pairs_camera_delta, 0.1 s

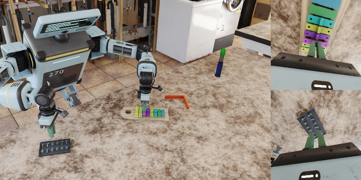R -391 203 1179, -3 85 52, -5 52 -85, 14. L 54 109 1483, -3 85 53, -6 53 -85, 7. Base. Camera 915, 3 -85 -53

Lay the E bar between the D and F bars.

R: position x=+0 y=+0 z=+0 | L: position x=+0 y=+5 z=+3 grip=-7 | base forward=+0 left=+0 turn_left=+0.0
